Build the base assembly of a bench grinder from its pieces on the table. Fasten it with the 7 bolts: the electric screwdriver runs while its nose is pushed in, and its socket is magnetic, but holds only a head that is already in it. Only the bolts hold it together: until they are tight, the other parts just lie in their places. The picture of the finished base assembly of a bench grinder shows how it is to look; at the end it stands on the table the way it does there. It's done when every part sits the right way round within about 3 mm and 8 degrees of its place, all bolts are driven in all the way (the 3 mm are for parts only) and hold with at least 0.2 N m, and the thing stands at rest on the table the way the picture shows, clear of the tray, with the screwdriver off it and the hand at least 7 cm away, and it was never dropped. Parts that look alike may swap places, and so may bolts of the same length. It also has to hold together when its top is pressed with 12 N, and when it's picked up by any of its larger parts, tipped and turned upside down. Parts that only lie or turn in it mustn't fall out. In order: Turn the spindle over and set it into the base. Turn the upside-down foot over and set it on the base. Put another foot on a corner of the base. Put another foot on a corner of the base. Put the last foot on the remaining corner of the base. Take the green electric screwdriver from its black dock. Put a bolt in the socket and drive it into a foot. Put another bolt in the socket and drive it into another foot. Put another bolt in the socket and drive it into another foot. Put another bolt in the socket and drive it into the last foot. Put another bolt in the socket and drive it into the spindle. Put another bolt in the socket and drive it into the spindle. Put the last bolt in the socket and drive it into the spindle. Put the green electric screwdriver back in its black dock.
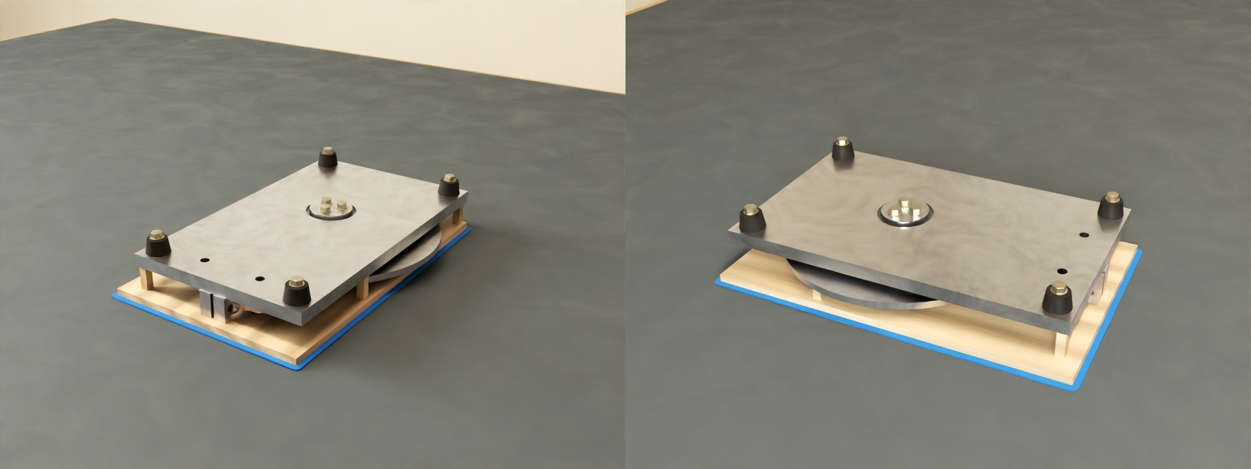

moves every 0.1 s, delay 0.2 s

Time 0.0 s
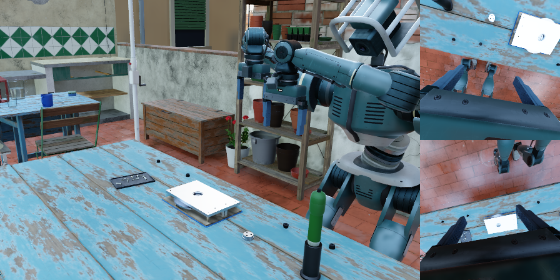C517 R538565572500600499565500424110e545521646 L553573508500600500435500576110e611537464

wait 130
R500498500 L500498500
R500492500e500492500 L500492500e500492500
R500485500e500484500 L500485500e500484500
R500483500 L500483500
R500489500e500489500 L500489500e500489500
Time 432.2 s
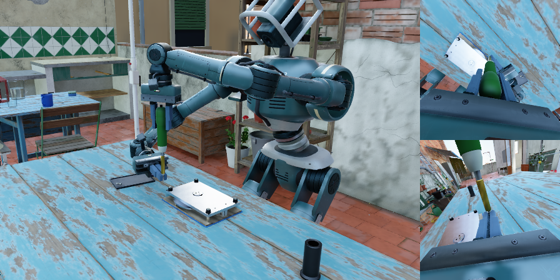C517 R464616519551514415414500449003e460595636 L464576520500600498406500533034e535538501

hold
R501496500
R500496500
hold
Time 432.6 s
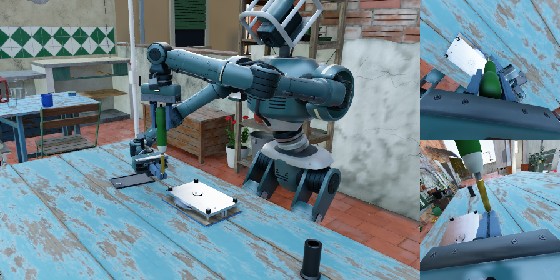C517 R464615519551514415414500449003e460595636 L464576520499600498406500533034e535538501

R500498500
R500499500
R499500500
hold
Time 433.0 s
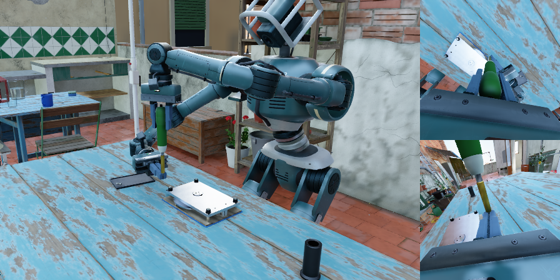C517 R464615519551514415414500449002e460595636 L464576520499600498406500533034e535538501

hold
hold
hold
hold
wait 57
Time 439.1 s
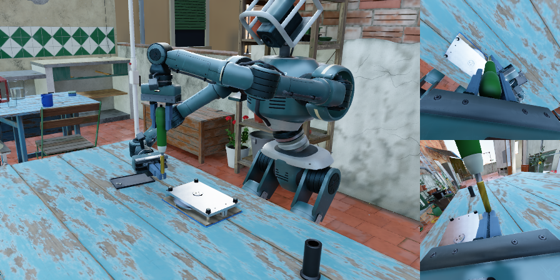C517 R464615519551514415414500449003e460595636 L464576520499600498406499533034e535538501

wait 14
R500499500499500500514
R500499500499500500512
hold
hold
R500500502
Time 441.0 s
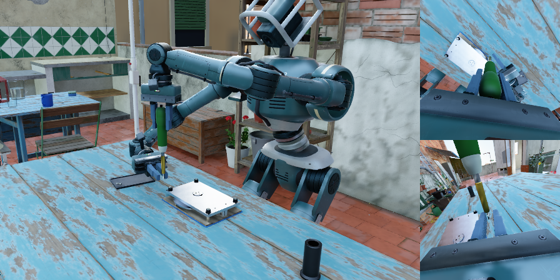C517 R464615519551513415414500449015e460595636 L464576520500600499406500533034e535538501

R496500507
R491500513502500501509
R481505520507499508500
R471511526513498516500 L501499501
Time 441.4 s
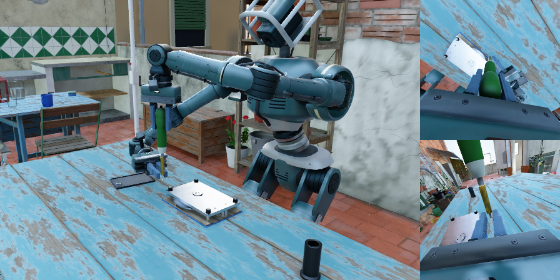C517 R463614521551513415414500449015e460595637 L464577520499600498406500533034e535538501

R464515530518497523500 L506501503
R461518532522495528500 L514503505
R461518533525493529500 L525506507
R461517533526492528500 L533509509
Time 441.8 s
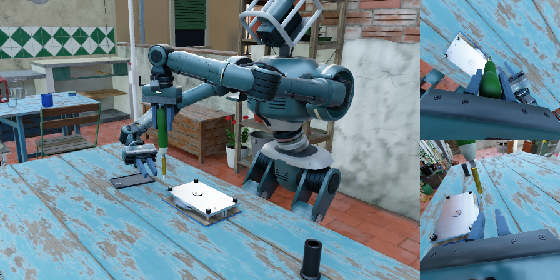C517 R451619533547543423417490445024e455585643 L466577521499600498406500533034e536538500

R460517533526491528500e490470490 L539511512e523503475
R460516532526490527500 L541512515500500499500e524497477
R460514533527488525500 L538513514
R460514532528488523500 L531514511
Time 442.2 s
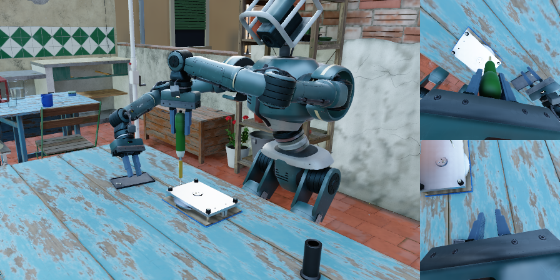C517 R436626546531580449429484432024e450571641 L478581524498600498406499533034e544541490

R465516530526489520500 L518516506
R472517525521491515500 L507516502
R485517515512495508500 L502510501
R496516506505498503500
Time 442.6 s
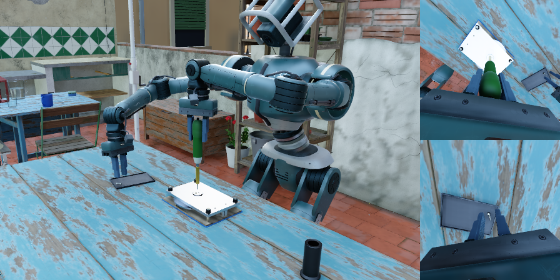C517 R419632561504600492447496415024e448564633 L491588528499600498406500533034e550542483

R501510501
hold
hold
hold
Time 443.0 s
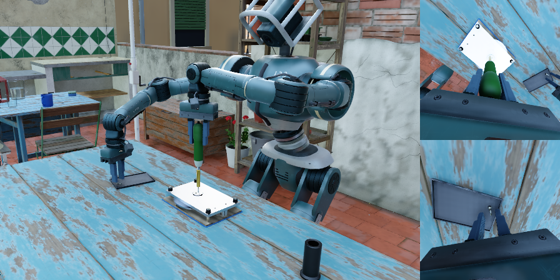C517 R416638564500600500450500414024e448565630 L492590528499600498406500533034e551544483

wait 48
R500500500500500500488
R500502501500501500500
R500505501500502500500
R499506502500503500500
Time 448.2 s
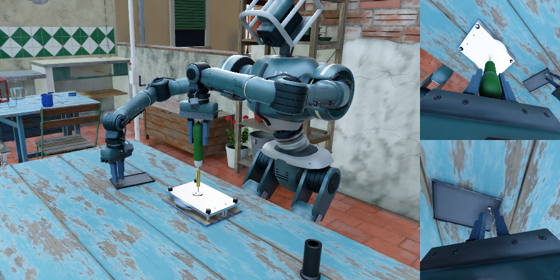C517 R417638564500600500450500414016e448565630 L492590528499600498406500533034e550544483

R499506501500503500500
R499505500
R500503500
hold
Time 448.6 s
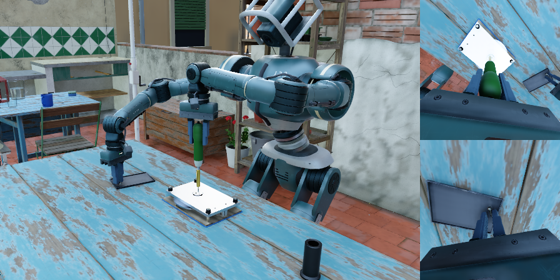C517 R416640564500600500446500416012e448566630 L492590528499600498406500533034e550544483

R500501501500500500488
hold
hold
R500501501500500500500
hold
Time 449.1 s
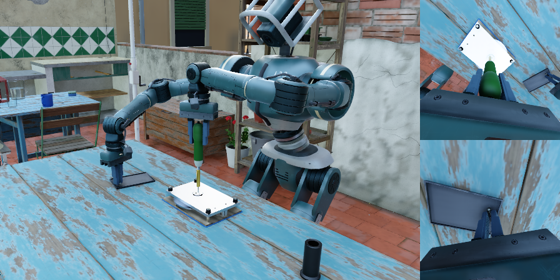C517 R416641564500600500446500416004e448566629 L492590528499600498406500533034e550544483

R502501501
R503501502
R503501501
R502500500500500500514
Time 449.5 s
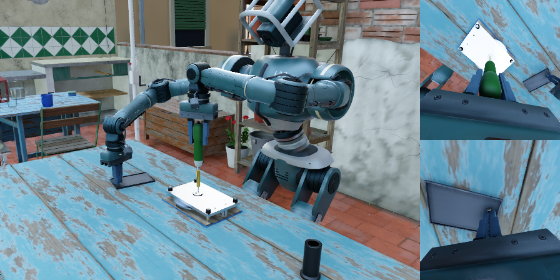C517 R416641564500600500446500416003e448566630 L492590528499600498406500533034e550544483

R501500499500500500505 L501500502
L503501504
R501501498 L503503504
R503502497 L501503501
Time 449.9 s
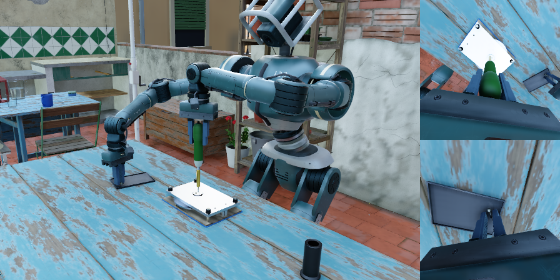C517 R417641565500600500446500416012e448566630 L492590528499600498406500533034e550544483

R503502498 L500503499
R501501499500500500494 L500503499
L501503500
L501504500
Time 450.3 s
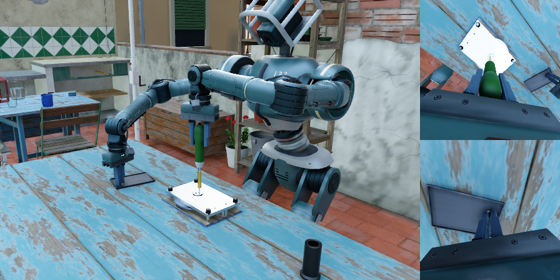C517 R418642564500600500446500416006e448567630 L492592529499600498406500533034e551545482

hold
hold
hold
hold
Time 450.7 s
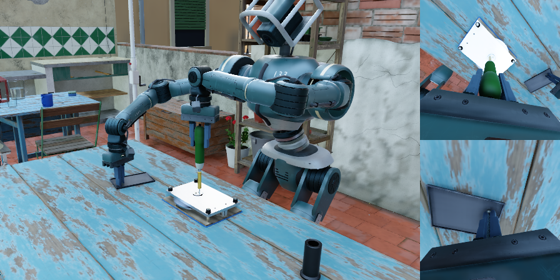C517 R418642564500600500446500416003e448567630 L493593529499600498406500533034e551545482

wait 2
L500503500
L500504500
hold
L500504500
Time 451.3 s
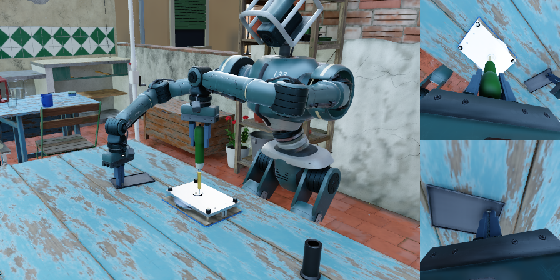C517 R418642564500600500446500416003e448567630 L493593529499600498406500533034e551545482

L500504501
hold
L499505501
L499503499
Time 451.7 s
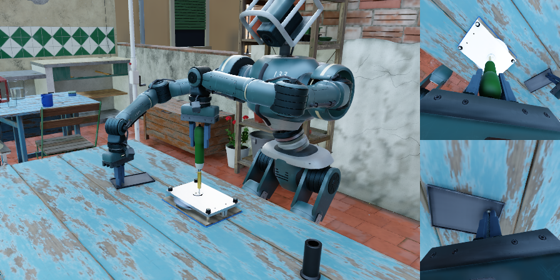C517 R418642564500600500446500416003e448567630 L492593529499600498406500533034e551545482

L500500498
L501501498
L502504499
L502505500
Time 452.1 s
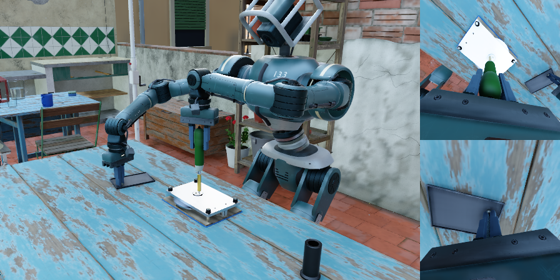C517 R418642564500600500446500416003e448567630 L492595529500600498406500533034e550546482

L502504501
L500505501
hold
hold
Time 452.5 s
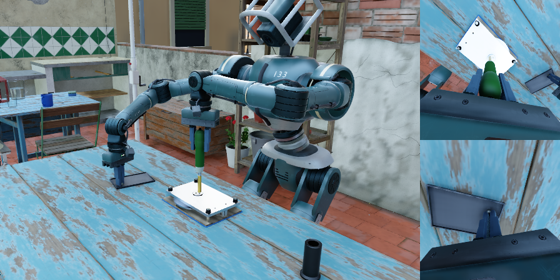C517 R418642564500600500446500416003e448567630 L493596529499600498406499533034e551547482

L500503499
hold
hold
hold
